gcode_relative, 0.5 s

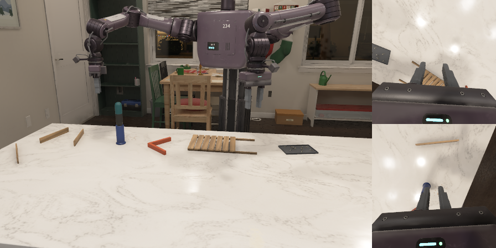R 529 -443 1013, 0 0 -100, -80 -60 0, 19. L 464 295 1021, 1 0 -100, 82 -57 1, 38. Base. Camera 1484 624 1273, -82 -49 -30, -52 86 0

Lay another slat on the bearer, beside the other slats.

T1 G91 G1 X1.0 Y-1.9 Z-0.5
T2 G91 G1 X-0.1 Y-1.5 Z0.5
M100 (base) 60.1 -113.8 0.0
